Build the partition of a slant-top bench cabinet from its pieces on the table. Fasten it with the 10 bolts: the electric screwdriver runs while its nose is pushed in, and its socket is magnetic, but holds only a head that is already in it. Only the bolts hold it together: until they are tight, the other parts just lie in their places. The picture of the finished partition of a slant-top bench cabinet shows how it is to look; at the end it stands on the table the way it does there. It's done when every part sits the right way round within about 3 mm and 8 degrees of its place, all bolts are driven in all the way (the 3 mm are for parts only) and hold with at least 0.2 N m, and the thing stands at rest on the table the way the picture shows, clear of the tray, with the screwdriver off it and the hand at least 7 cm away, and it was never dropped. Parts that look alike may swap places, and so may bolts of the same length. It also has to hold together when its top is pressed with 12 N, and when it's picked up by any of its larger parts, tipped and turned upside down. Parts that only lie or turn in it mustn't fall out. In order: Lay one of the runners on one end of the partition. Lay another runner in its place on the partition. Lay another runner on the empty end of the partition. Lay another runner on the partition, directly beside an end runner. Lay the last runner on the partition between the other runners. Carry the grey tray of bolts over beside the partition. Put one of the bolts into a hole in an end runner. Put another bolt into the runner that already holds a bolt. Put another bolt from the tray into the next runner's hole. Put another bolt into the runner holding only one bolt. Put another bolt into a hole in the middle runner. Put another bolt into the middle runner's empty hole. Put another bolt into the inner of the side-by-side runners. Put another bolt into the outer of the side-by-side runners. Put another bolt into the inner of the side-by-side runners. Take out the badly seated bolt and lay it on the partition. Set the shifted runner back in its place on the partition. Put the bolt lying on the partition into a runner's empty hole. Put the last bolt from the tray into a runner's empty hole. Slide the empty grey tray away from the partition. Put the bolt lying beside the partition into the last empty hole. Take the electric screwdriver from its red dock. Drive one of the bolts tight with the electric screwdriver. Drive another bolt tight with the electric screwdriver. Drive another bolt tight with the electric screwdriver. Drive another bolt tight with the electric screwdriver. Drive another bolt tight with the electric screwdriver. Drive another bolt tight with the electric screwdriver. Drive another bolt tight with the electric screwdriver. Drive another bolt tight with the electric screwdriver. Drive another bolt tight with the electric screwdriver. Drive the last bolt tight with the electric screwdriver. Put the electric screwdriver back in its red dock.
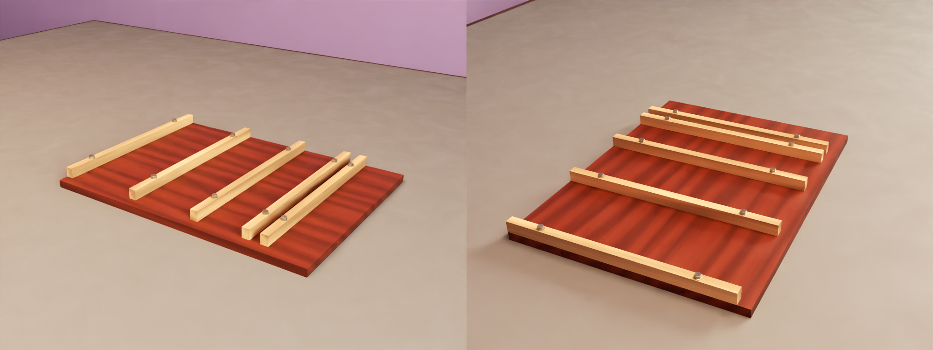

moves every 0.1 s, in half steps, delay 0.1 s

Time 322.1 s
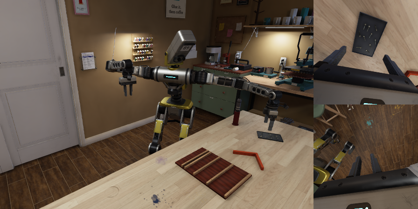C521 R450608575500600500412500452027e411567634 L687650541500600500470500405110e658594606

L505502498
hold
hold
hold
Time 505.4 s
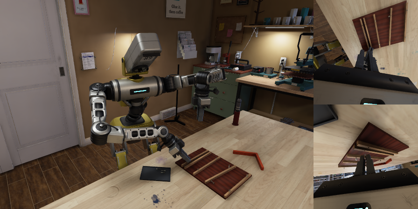C521 R542658460568573493511499599006e437607440 L555607476500600500516500401011e591562537

R497510501
R498510499
R498510499
R498506499
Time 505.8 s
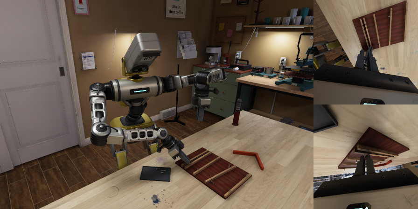C521 R541660460568573493511499599006e437608441 L555607476500600500516500401011e591562537

R498504499
hold
hold
hold
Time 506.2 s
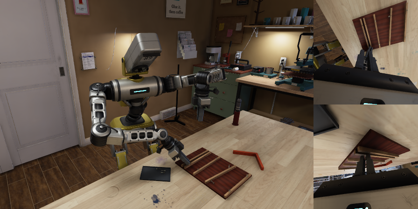C521 R541661460568573493511499599006e437609441 L555607476500600500516500401011e591562537

hold
hold
R500500500500500500514
R500500500500500500505
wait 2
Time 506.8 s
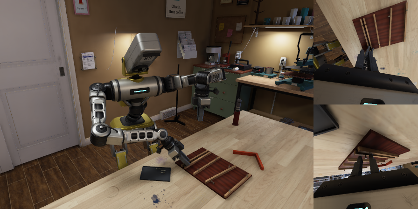C521 R541661460568573493511499599013e437609441 L555607476500600500516500401011e591562537

hold
hold
hold
hold
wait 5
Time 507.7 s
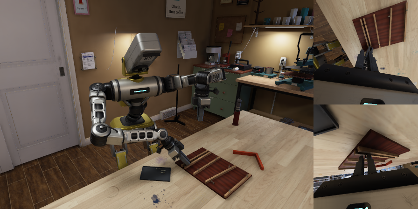C521 R541661460568573493511499599011e437609441 L555607476500600500516500401011e591562537

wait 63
R500498500
R500490500
R500480500
R498470499502502501500
R492466498509508501500
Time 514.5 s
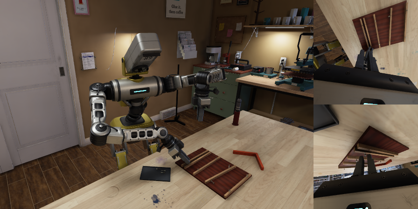C521 R541658460568573493511499599011e437607440 L555607476500600500516500401011e591562537

R483468497523520500500
R471478497539532500500
R457490494553546500500
R448500491564556502504
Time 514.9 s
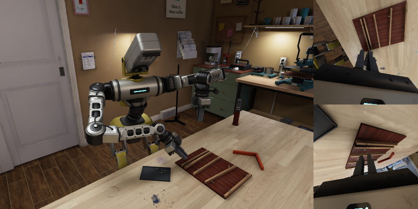C521 R536652459567574497529478593011e432606439 L555607476500600500516500401011e591562537

R442504488570560503500
R442504488570562506500
R443504491569562507500
R445504492568562509500
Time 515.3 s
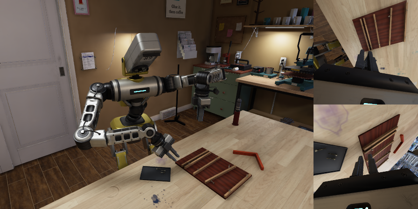C521 R522653456564576507568439540015e416614441 L555607476500600500516500401011e591562537

R446506494567564511500
R446506494568564514503
R444504493569564516500
R445504492568564518495
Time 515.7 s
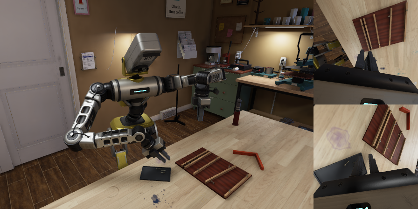C521 R510654455562577516577443471018e404618445 L555607476500600500516500401011e591562537

R446506490566564522500
R449506489563560522500
R450506490557556521500
R459504491547548518500
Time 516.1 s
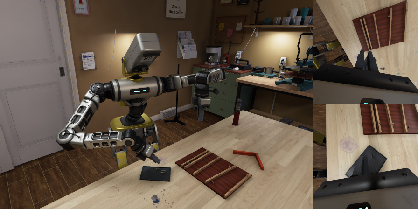C521 R499655453559577525557481420013e395618448 L555607476500600500516500401011e591562537

R472502493533534514500
R482500495520520509500
hold
R497500501502502501500
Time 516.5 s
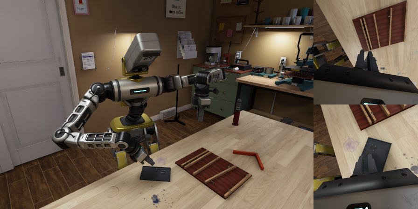C521 R494655451558576528543500410013e391618449 L555607476500600500516500401011e591562537

hold
hold
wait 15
R503504499
R506508501500498500500
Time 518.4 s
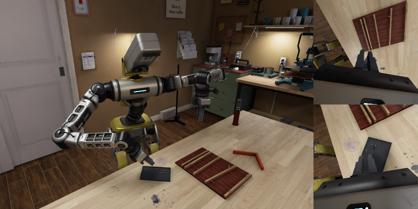C521 R494655452558576528543500410013e391618449 L555607476500600500516500401011e591562537

R509516505
R513520510500498500500
R517524510500496500500
R520526509500496500500
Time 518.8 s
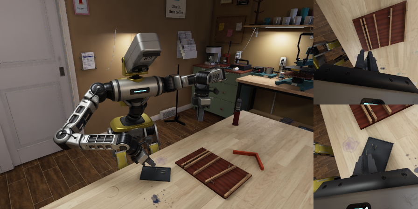C521 R496658453558576528544500410013e393619449 L555607476500600500516500401011e591562537

R517524510
R514520508500498500500
R513516505
R510512503
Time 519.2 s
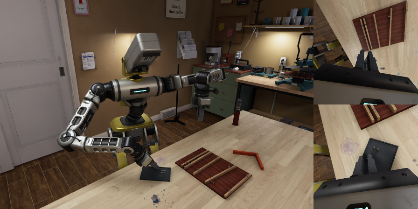C521 R500663455557576530546500411013e397622449 L555607476500600500516500401011e591562537

R506508501
hold
R503502499
R503500495
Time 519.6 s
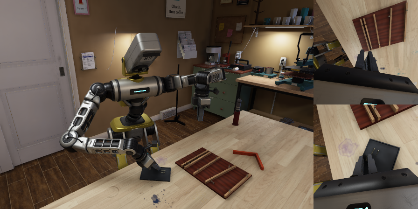C521 R502665455557576530546500411013e399623450 L555607476500600500516500401011e591562537

R504498493
R502498492
R501500494
hold
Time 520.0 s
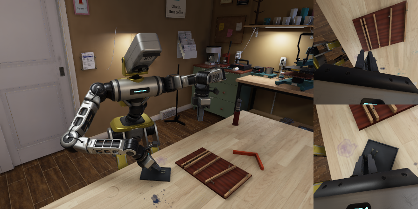C521 R502665454557576530546500411013e400623449 L555607476500600500516500401011e591562537

R499500502
R498502503
R498504503
R499506502
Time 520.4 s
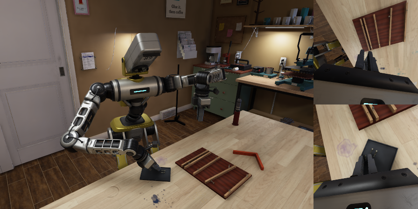C521 R502665454557576530546500411013e399623449 L555607476500600500516500401011e591562537

R500506500
hold
hold
R500500500500500500487
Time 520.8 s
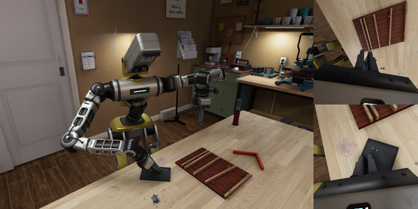C521 R502666454557576530546500411013e399623450 L555607476500600500516500401011e591562537

hold
hold
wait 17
R500498500
R500490500
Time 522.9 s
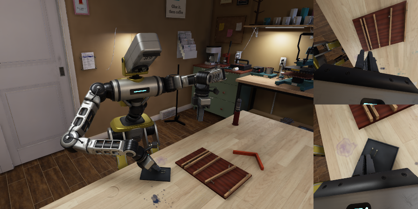C521 R502666454557576530546500411006e399623450 L555607476500600500516500401011e591562537

R500480500
R503468499497496498500
R509462501489490496500
R517464503478478490500
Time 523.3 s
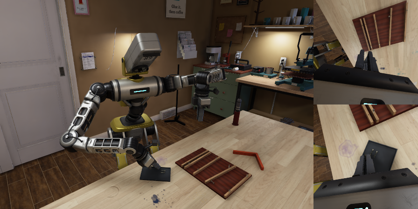C521 R502661454557576529548498412006e400621448 L555607476500600500516500401011e591562537

R525472505465464485500
R533482510450450478500
R540490514440442475500
R541492512437440478500
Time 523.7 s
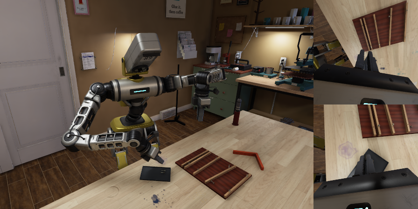C521 R509655456559577524569466437006e405620446 L555607476500600500516500401011e591562537

R541492512434438478500
R542492510433436480500
R544494511432436482500
R546494512432438486500
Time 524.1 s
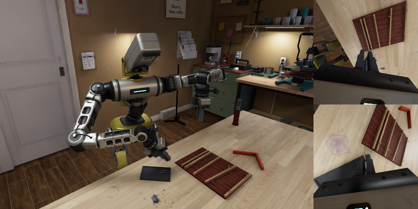C521 R517654458562577515578438490006e411618444 L555607476500600500516500401011e591562537

R545492514431438488500
R543492513430438490500
R542494510429438492500
R542494510430438494500
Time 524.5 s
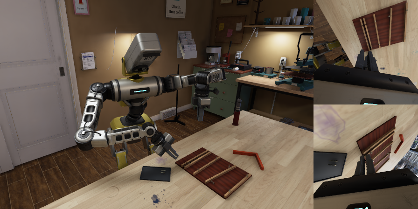C521 R528653461565576504557448564006e423612440 L555607476500600500516500401011e591562537

R541496509432442498500
R534502508438448499500
R528512507452458500500
R518520505468474500500
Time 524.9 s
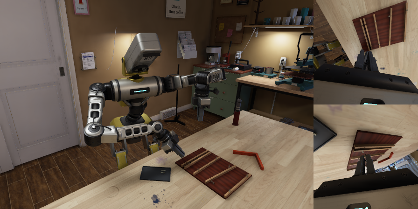C521 R535652463567574495525484596006e431607439 L555607476500600500516500401011e591562537

R511524504482486499500
R505522503
R502514501
R500506500
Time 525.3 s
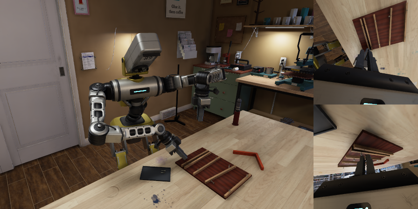C521 R538657464568573493511500599006e435607440 L555607476500600500516500401011e591562537

hold
hold
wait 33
R501502498497500501500
R501504498
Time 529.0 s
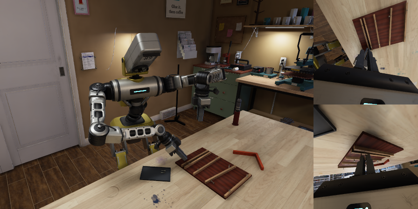C521 R538658464568573493511500599006e435607440 L555607476500600500516500401011e591562537

R500506500495500501500
R500508500493500500500
R500510500493500500500
R499512502
